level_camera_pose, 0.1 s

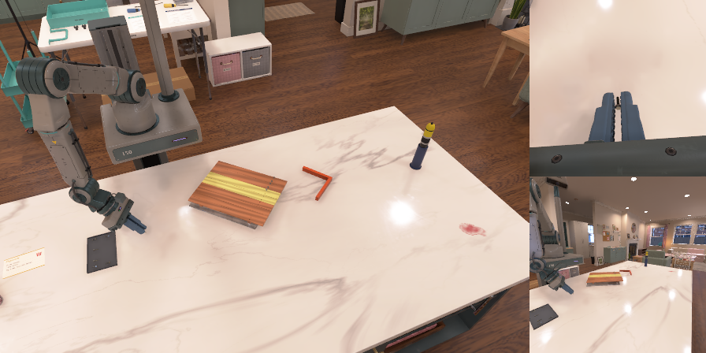R -432 975 736, 61 79 -8, -13 0 -99, 6. Base. Camera 1047, -1 70 71, 100 1 0
R392744434561579492487500401006 B500500500

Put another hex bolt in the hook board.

R396744436557582491483501401000
